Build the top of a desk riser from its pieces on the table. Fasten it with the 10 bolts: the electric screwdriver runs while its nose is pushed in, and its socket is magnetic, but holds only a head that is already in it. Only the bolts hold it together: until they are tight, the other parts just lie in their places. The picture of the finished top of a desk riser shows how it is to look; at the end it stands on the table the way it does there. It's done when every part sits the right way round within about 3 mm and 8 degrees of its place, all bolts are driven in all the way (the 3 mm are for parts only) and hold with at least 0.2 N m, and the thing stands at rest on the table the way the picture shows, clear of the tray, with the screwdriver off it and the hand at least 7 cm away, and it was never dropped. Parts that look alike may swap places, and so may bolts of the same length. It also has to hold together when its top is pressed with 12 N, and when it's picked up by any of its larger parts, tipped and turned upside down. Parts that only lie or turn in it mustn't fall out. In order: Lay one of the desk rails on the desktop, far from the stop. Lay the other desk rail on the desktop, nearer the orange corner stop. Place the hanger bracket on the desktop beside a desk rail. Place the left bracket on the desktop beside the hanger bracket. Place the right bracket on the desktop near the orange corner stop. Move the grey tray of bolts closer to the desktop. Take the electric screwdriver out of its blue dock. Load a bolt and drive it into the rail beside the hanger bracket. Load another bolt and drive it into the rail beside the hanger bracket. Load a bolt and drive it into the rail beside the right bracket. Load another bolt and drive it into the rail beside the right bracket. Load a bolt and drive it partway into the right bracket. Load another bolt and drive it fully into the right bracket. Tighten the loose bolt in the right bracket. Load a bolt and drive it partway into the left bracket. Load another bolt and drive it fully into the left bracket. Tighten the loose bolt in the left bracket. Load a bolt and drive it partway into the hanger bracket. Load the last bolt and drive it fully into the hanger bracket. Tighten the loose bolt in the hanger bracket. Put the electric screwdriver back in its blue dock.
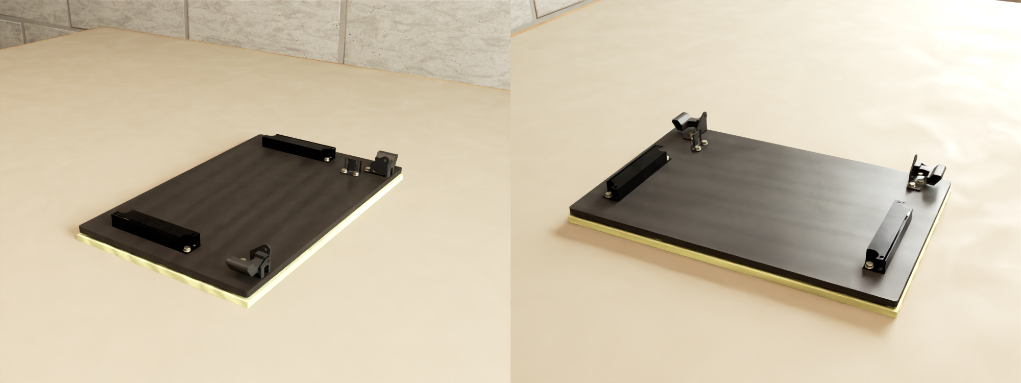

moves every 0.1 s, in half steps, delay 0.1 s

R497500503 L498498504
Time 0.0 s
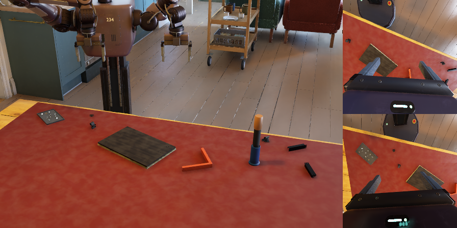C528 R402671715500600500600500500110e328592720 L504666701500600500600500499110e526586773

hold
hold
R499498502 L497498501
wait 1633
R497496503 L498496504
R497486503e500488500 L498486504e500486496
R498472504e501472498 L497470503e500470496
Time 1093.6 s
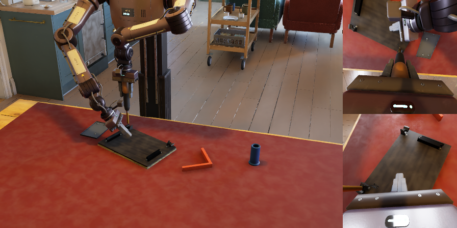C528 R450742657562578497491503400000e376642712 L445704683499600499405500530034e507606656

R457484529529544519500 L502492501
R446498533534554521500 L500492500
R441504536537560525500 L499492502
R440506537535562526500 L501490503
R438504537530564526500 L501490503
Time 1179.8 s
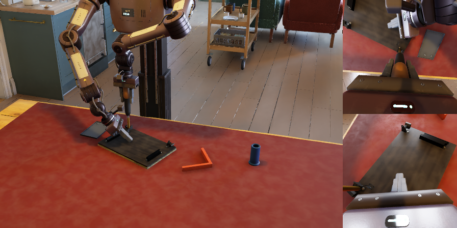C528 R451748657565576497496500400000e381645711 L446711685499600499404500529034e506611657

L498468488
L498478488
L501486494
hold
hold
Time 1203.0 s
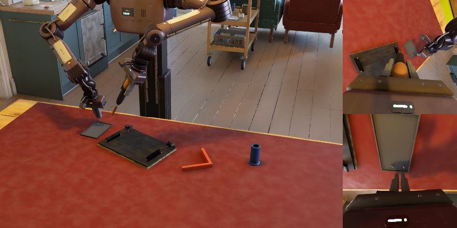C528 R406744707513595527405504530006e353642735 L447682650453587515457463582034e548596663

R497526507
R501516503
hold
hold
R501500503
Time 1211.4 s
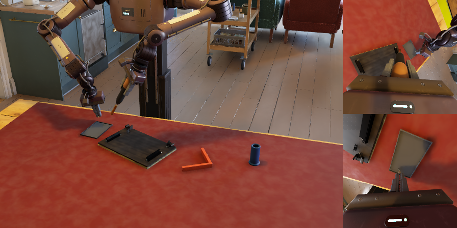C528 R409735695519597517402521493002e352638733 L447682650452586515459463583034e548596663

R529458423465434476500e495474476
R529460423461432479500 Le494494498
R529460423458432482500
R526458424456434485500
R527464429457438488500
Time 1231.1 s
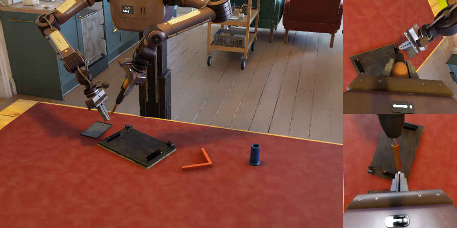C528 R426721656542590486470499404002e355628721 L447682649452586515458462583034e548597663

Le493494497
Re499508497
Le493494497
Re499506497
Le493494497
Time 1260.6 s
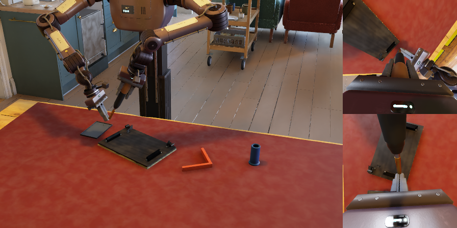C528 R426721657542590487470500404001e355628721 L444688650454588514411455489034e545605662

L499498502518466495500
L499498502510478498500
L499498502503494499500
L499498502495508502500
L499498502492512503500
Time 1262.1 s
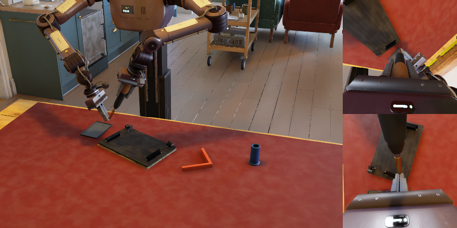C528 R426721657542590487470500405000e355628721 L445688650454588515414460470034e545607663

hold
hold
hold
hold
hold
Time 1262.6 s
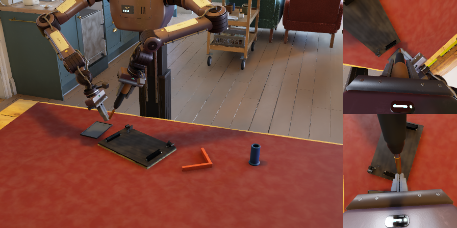C528 R426721657542590487470500404000e355628721 L445688650454588515414460470034e545607663

hold
hold
hold
hold
hold
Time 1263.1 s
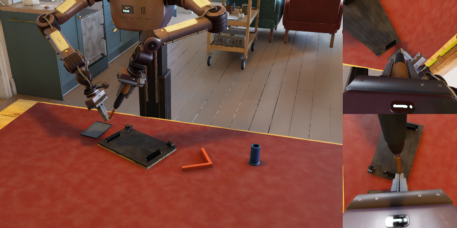C528 R426721657542590487470500405000e355628721 L445688650454588514414460470034e545607663

L499496502
hold
hold
hold
hold
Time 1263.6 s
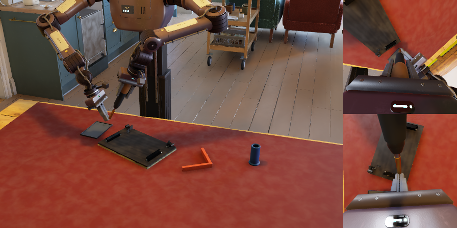C528 R426721657542590487470500404000e355628721 L445688650454588515413460470034e545607662

hold
hold
hold
hold
hold
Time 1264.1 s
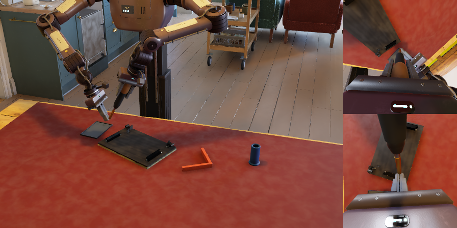C528 R426721657542590487470500405000e355628721 L444688650454588515413460470034e545607662

hold
hold
hold
R501498503
hold
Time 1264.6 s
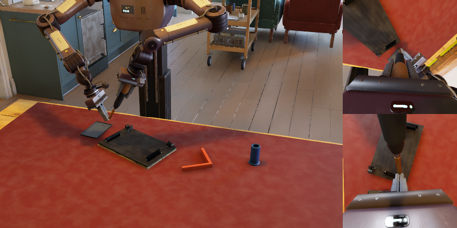C528 R426721657542590487470500404000e355628721 L445688650454588515413460470033e545607662

hold
hold
hold
R501500503500500500516
L499500502
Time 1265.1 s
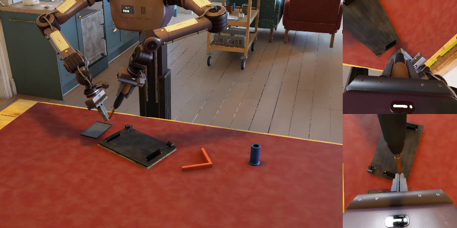C528 R426721657542590487470500404000e355628721 L445688650454588515413460470034e545607662

hold
hold
R499498502 L500496504
hold
hold
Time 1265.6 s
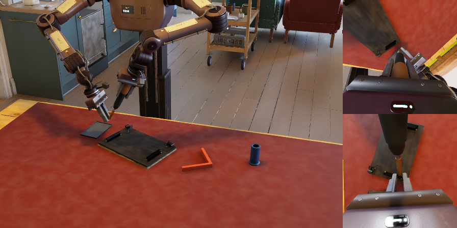C528 R426721657542590487470500404016e355628721 L444688650454588514414460470034e545607662

hold
hold
hold
hold
hold
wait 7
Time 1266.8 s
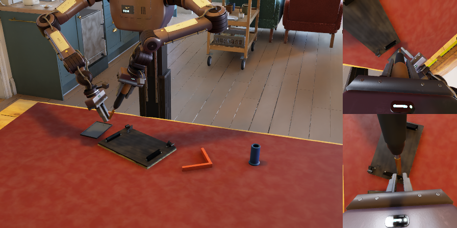C528 R426721657542590487470500405016e355628721 L444688650454588514414460470034e545607662

hold
hold
hold
hold
hold
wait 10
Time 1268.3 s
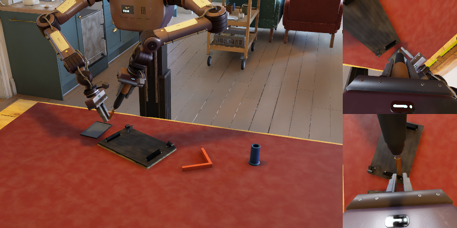C528 R426721657542590487470500404016e355628721 L444688650454588514414460470034e545607662

hold
hold
hold
hold
hold
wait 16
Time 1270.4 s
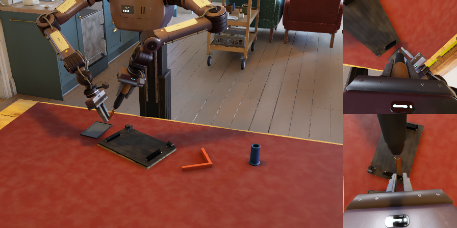C528 R426721657542590487470500404016e355628721 L444688650454588514414460470034e545607662

hold
hold
hold
hold
hold
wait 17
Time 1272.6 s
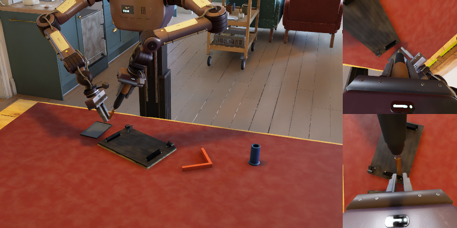C528 R426721657542590487470500405016e355628721 L444688650454588514414460470034e545607662

hold
hold
hold
hold
hold
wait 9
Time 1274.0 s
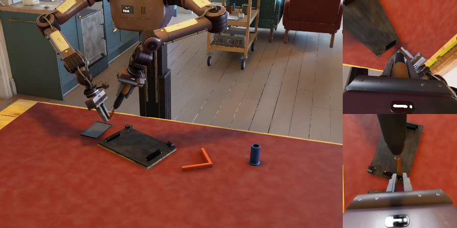C528 R426721657542590487470500404016e355628721 L444688650454588514414460470034e545607662

hold
hold
hold
hold
hold
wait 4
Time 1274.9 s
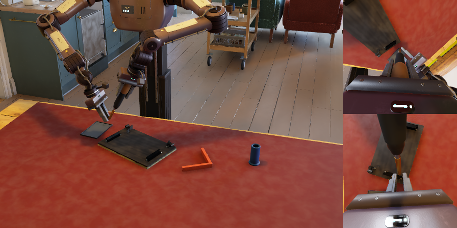C528 R426721657542590487470500404016e355628721 L444688650454588514414460470034e545607662

hold
hold
hold
hold
hold
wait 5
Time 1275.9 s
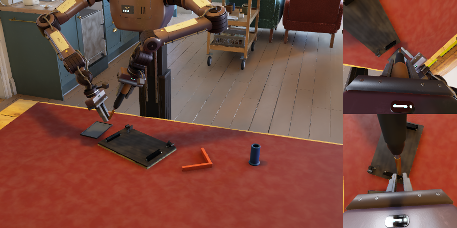C528 R426721657542590487470500404016e355628721 L444688650454588514414460470034e545607662

hold
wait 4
R497494503 L504492502
R493490506 L506486501
R481488509499500497500 L510480502498502499500
R467490516499500497484 L514478508495504496500
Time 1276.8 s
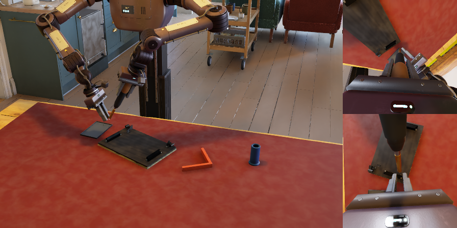C528 R425720657542590487470500404016e355627721 L445686650454588514413460470034e545606663

R453498523502498494500 L513486521491510492500
R444510528504496491500 L510496537487518486500
R455526528503494488500 L507514555483528479500e460484481
R479538524502492486500 L503528569479536473500
R519542512500490485500 L502538577478540471500
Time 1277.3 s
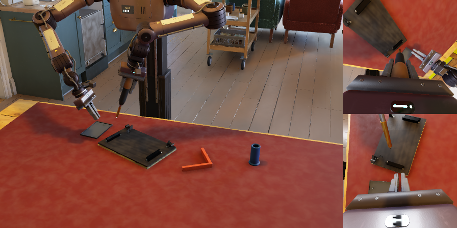C528 R413723663550586490474504404000e349626729 L448687659469595509405470490034e543603661

R558540501498488484500 L500542576480540470500
R586534493497486488500 L501544568484536471500
R598526486495486491500 L501544557488530477500
R600520480494486493500 L504538541492520483500
R598518479494486493500 L503532528496512489500
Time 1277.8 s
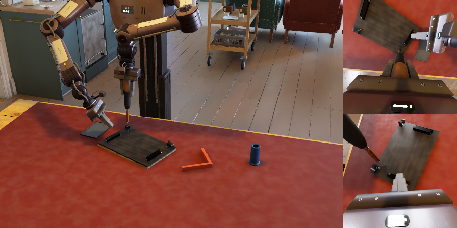C528 R432733661561579495487504401000e359634722 L448699677496600499403496526034e518605656

R588520483493488495500 L501522513498506495500
R571524487494492498500 L502514505
R547528492496494498500
R526532496496498498500 L501498503
R509530500e538506488
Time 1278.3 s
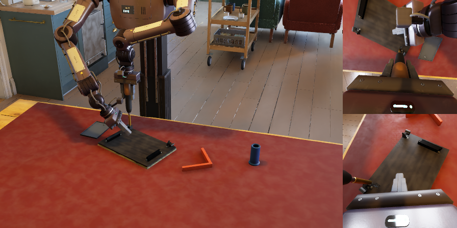C528 R451740657564577498496500400000e376640712 L448705679500600498404500529034e511608656

R501526503
R500518500
R501514503500500500500
R499508502e514496488
R498506504
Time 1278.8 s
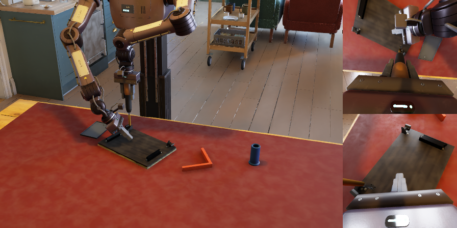C528 R451747657565576497496500400000e383642711 L448705679500600498404500529034e511607656

R499504502
R501506503
R501504503
R501504503
hold
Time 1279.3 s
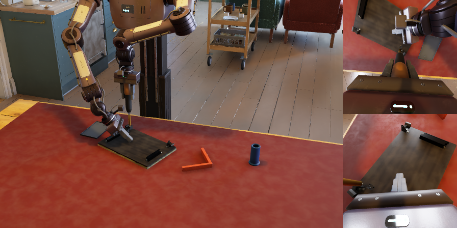C528 R451748657565576497496500400000e384641710 L448704679500600498404500529034e511607656

R498506504
R498508504
hold
hold
hold
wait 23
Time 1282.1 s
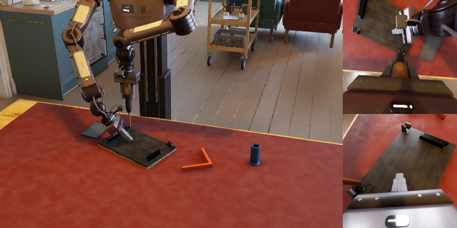C528 R451748657565576497496500400000e385641710 L448704679500600498404500529034e511607656

hold
hold
hold
hold
hold
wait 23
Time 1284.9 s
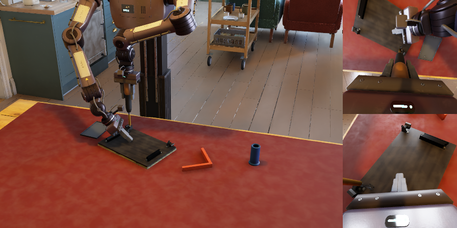C528 R451748657565576497496500400000e385641710 L448704679500600498404500529034e511607656

hold
hold
hold
hold
hold
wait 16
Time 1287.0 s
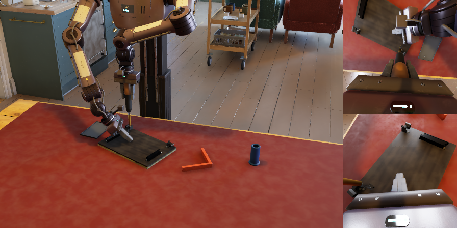C528 R451748657565576497496500400000e385641710 L448704679500600498404500529034e511607656

hold
hold
hold
hold
hold
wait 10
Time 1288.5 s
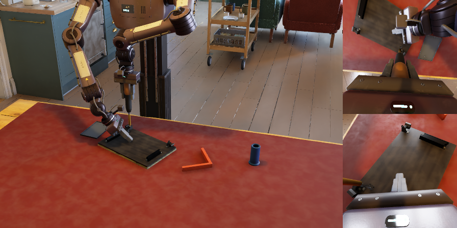C528 R451748657565576497496500400000e385641710 L448704679500600498404500529034e511607656

hold
hold
hold
hold
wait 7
L502502501
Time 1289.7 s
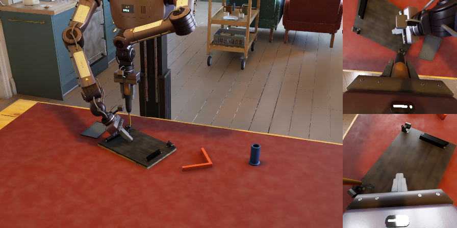C528 R451748657565576497496500400000e385641710 L448704679500600498404500529034e511607656

L503508499
L503514499
L500520500
L499520502
L501518503
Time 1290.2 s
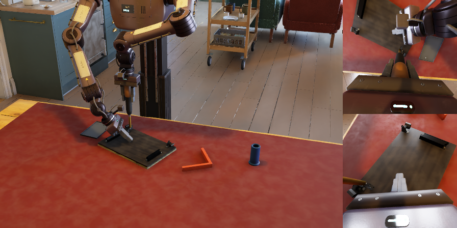C528 R451748657565576497496500400000e385641710 L448708679500600498404500529034e511609657

L502512501
L502506501
L499502502
hold
hold
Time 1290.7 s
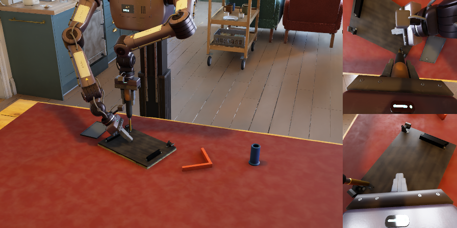C528 R451748657565576497496500400000e385641710 L448712679500600498404500529034e511611657

L502498501
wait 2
L499500502
hold
L500500500
L502500501
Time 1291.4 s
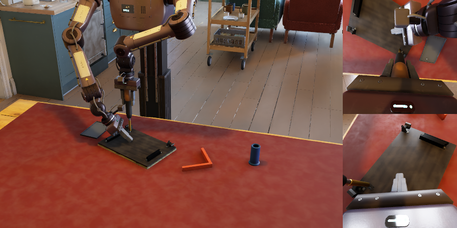C528 R451748657565576497496500400000e385641710 L448712679500600498404500529034e510612657

L502500501
L502500501
hold
hold
hold
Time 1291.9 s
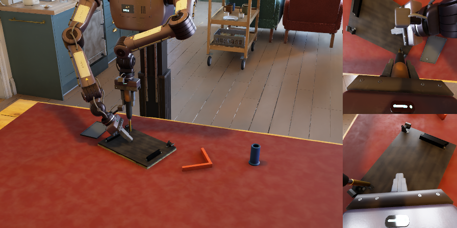C528 R451748657565576497496500400000e385641710 L448713679500600498404500529034e511612657

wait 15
L500498500
L500500500
hold
L501500503
hold
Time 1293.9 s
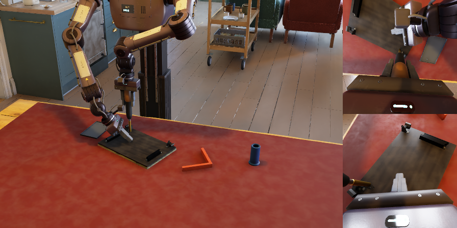C528 R451748657565576497496500400000e385641710 L448713679500600498404500529034e510612657

hold
hold
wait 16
L500502500
L500504500
L502506501
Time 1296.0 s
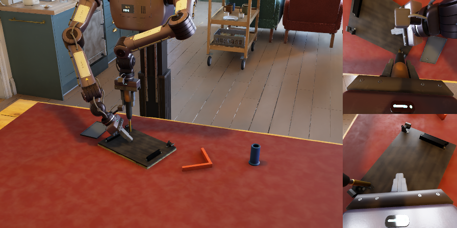C528 R451748657565576497496500400000e385641710 L448713679500600498404500529034e510612657

hold
L501504503
L501506503
hold
hold
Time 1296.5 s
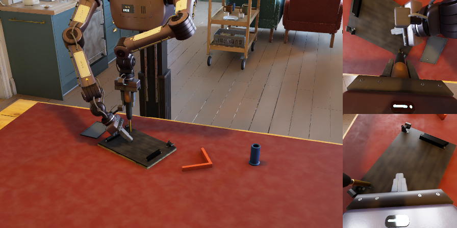C528 R451748657565576497496499400000e385641710 L448714679500600498404500529034e510613657

hold
hold
L502506501
hold
hold
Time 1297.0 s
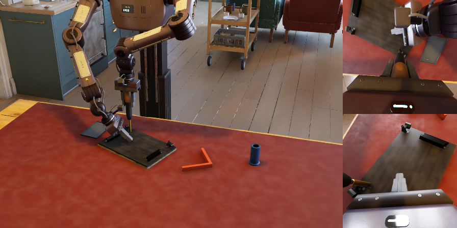C528 R451748657565576497496499400000e385641710 L448714679500600498404500529034e510613657

hold
hold
L501502503
L501500503
L499498502
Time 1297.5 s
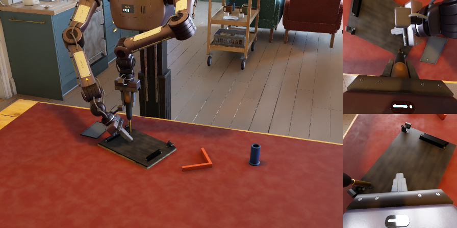C528 R451748657565576497496499400000e385641710 L448714679500600498404500529034e511613657

L500498500
hold
L501500503
hold
hold
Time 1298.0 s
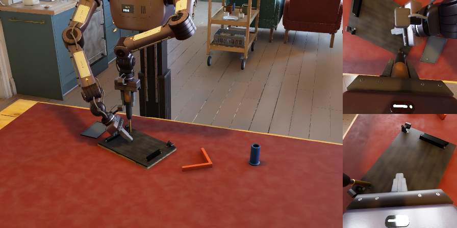C528 R451748657565576497496500400000e385641710 L448713679500600498404500529034e510612657

hold
hold
hold
hold
hold
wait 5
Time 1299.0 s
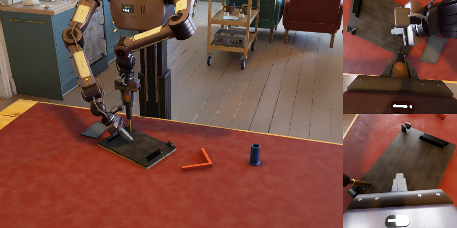C528 R451748657565576497496500400000e385641710 L448713679500600498404500529034e510612657

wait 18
L500498500
L500496500
L500490500
L500482500
L500474500
L502472501
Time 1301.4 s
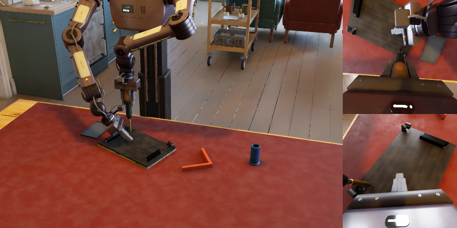C528 R451748657565576497496500400000e385641710 L448712679500600498404500529034e511612657

L501472503
L499476502
L500482500
R498504504 L502486501
R498494504 L501490503
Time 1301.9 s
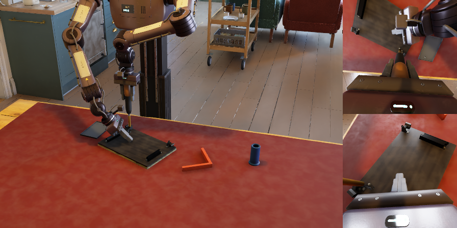C528 R451748657565576497496500400000e385641710 L448706679499600498404500529034e512609656

R498480504 L499492502
R497464507504504502500 L499490502
R491458516510508507514 L500490504
R478464530521518511510 L500492504
R468476543530528517500 L500492504
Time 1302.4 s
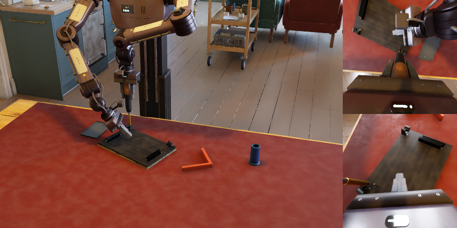C528 R450741658562579498491505401000e375637711 L448704679500600498404500529034e512608656

R456490555538536523500 L501490503
R450498565543544527500 L502490501
R447504571544550530500 L502492501
R446504570542552533500 L501492503
R446504570540552535500 L501492503e494484498
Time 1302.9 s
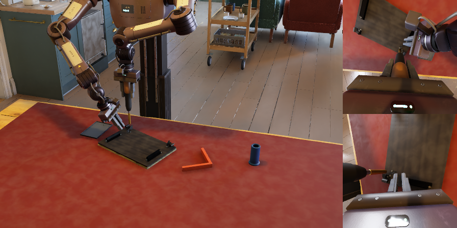C528 R438740673545589508453531417010e367636716 L448702679499600498404500529034e512607656

R446502568536554537500 L502492501
R444504569533554540500 L500490500500502500500
R446504568528554541500 L500488496501506503500
R446504568524554541500 L500482485502514510500
R451504564519552541500 L502474470504522517500e553476499
